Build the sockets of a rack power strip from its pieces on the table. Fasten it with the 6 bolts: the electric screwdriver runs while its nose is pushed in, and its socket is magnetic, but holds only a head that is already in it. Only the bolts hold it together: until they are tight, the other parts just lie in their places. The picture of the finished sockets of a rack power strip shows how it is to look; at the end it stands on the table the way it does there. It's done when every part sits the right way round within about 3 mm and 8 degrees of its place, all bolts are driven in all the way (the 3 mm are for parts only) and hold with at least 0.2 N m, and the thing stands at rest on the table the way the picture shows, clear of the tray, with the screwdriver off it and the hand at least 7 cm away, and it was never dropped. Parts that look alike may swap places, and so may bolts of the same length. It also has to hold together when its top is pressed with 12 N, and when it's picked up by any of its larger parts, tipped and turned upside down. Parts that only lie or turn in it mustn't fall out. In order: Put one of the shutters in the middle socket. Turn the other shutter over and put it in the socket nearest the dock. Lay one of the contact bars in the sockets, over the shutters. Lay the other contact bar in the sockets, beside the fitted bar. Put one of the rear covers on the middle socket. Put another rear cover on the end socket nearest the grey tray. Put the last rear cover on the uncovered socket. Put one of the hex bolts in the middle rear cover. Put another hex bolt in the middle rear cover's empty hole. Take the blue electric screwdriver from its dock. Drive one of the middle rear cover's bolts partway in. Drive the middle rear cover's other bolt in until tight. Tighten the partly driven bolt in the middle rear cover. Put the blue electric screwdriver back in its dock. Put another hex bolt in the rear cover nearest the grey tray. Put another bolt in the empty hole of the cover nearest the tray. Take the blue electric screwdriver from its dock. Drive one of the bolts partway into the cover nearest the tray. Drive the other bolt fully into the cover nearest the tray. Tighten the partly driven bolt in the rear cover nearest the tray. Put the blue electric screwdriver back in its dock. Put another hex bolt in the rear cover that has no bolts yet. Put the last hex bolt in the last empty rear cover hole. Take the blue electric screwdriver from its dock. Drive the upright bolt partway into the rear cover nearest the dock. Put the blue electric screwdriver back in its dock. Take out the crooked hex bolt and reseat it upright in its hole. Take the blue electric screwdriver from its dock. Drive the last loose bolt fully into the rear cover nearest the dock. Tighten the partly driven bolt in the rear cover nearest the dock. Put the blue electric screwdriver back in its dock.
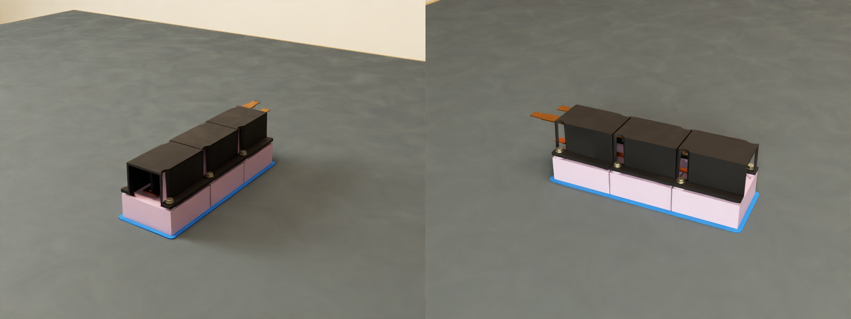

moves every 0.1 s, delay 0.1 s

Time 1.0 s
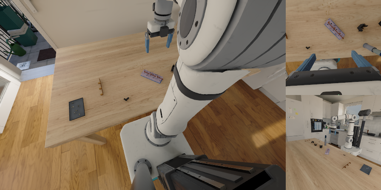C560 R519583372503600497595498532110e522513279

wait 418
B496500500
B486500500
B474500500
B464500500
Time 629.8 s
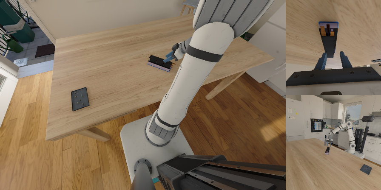C560 R538616390439574528462504407041e536518306

R457501487514477496495
R457502486514476496495
R457502485514476497495
R457501485514476497495
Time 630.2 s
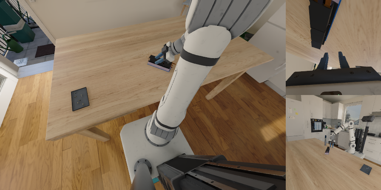C560 R521616386435573522495524403031e531516302

R458500485515476498495
R459500486515476498495
R460500485514476498495
R460501484514476499495
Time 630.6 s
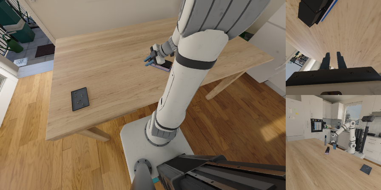C560 R503616380432572514529544415021e526515298

R461501484515476500496
R461501484515476500500
R460500484515476500500
R460501484515476500500
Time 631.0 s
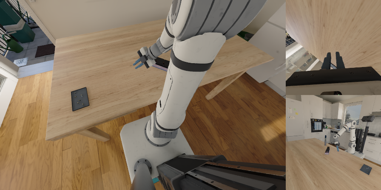C560 R485616374430571505556559442014e523514297

R461501483515476501500
R462501483515476501500
R462502483515477502500
R462502482515477502500
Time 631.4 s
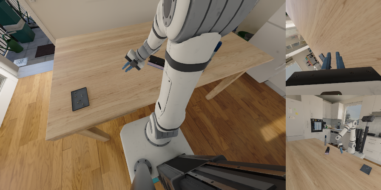C560 R468616367430571495570568479014e520514297

R462501481515476503500
R462500481515476503500
R463501481515477504500
R464501481515477504500
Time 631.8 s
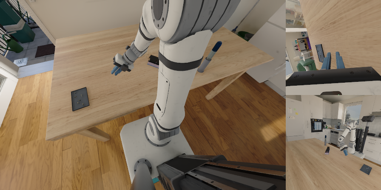C560 R451617359431571487568570520014e516515298

R464501481515477505500
R464501481515477506500
R465501480515478506500
R465501480516478506500
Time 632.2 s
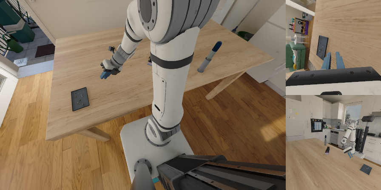C560 R435617351432570479551566556014e510516300

R464501481516478507500
R463502481516478507500
R464501481516479508500
R464501480516479509500
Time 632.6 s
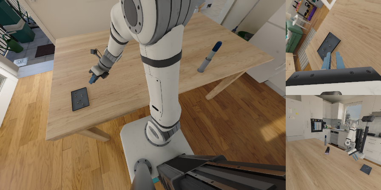C560 R420618342433570473522552582014e504517302

R464501481516479509500
R464502481516479509500
R465501481516479510500
R465500481516480510500
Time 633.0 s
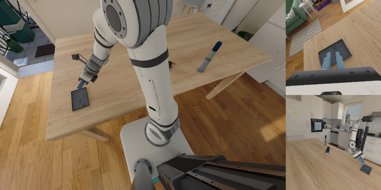C560 R404618333434568469488532594014e496520304

R467500483515482510500
R471501485514485509500
R479501489510489507500
R486500492506493504500
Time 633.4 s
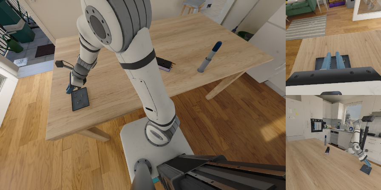C560 R391619326433567466460507592014e488523304

hold
R498500499
R500500500500500501500
R500500500
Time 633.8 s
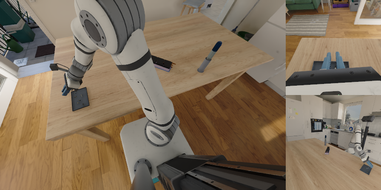C560 R387619323433566465454501589014e485523304

hold
hold
hold
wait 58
R501502501
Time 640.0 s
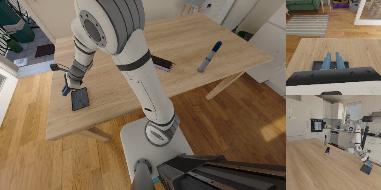C560 R387619323433566465454500589014e485523305

R502505502
R503507502499501501500
R504509502499501502500
R505511503499501503500
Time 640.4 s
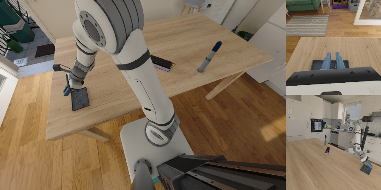C560 R388621324432565465455501589014e485524305

R505513503499501503500
R505513504499502502500
R505512504499502502500
R504512504499501502500
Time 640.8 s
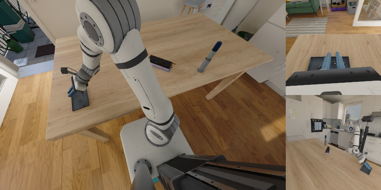C560 R390627326429562466457500590014e483525308

R504512503499501502500
R504510502500501502500
R504507502500501502500
R503505501
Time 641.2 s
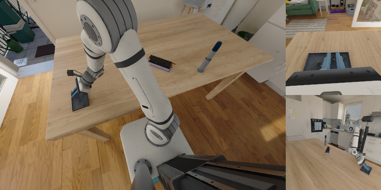C560 R392631327427559466458499591014e481527311

R501503501
hold
R500500500
hold
hold
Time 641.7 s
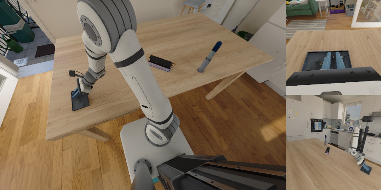C560 R392632327426558467458500591014e481528312

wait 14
R500501500
R500503500500500499500
R500504500500500498500
hold
hold
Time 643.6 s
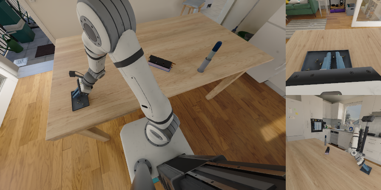C560 R392633327427560466458500591014e480528312

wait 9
R500500500500500500495
hold
R500500500500500500496
R500500500500500500497
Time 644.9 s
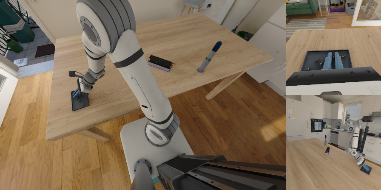C560 R392633327427560467458500591009e480528312

hold
hold
R501500500500500500497
hold
R500500500500500500504
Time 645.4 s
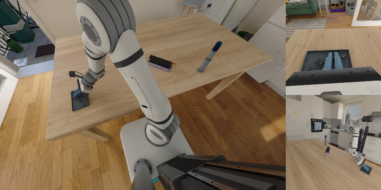C560 R392633327427560467458500591006e480528312

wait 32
R500498500
R500496500
R502492501
R504489502501500499500
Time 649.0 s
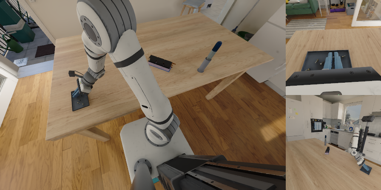C560 R392632327427560467458500591006e481528312

R512489506503499497500
R521492510505497495500
R533495515507496493500
R541496519509495491500
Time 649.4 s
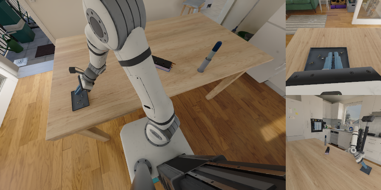C560 R399628330431565468456498590006e486525310

R545497522510495489500
R546498523510495488500
R547498523510495488500
R548498523510494489500
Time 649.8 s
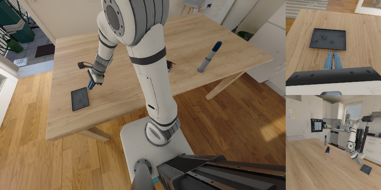C560 R418627339444579474449492586006e496521307

R547498523511494489500
R547498523511495488500
R548499523511495488500
R549500524510495488500
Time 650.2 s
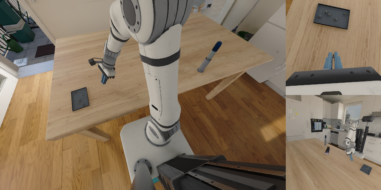C560 R438626349459590483441488580006e504517303

R549500524510494488500
R549498524511494489500
R547498523511495489500
R546497523511495488500
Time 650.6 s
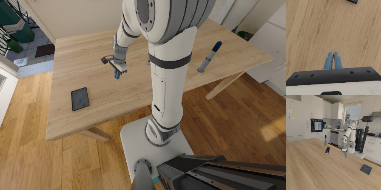C560 R458626359475597494433487573006e510516300

R546497524510495488500
R547497524510494488500
R548497524511494488500
R548496524511495489500
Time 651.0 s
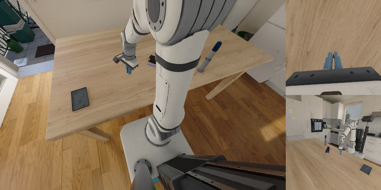C560 R478625368491599507425488565006e514515297

R548496525511495489500
R548496525511495488500
R548496525510495488500
R549496524510494488500
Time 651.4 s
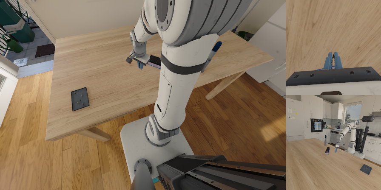C560 R498624378505597522419491558006e517514295

R546497523510494489500
R541497521510495490500
R531500517508497492500
R522504513505498494500
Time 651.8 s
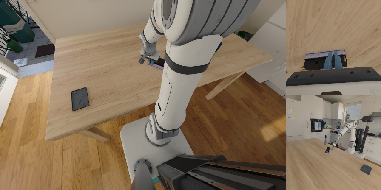C560 R516623387517592536414496551006e519514295

R512507509503499497500
R506509506
R503507503
R501505502
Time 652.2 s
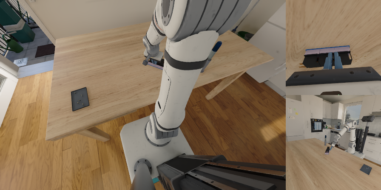C560 R521626391520590540413497550006e520515298

hold
R500501500
hold
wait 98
R501501503500500499500
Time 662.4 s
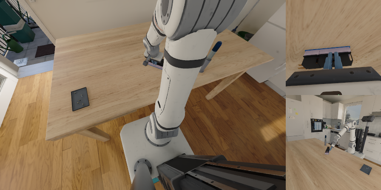C560 R521627391520590540413497550006e520515300

R504503506
R505504508500501499500
R504503506
hold
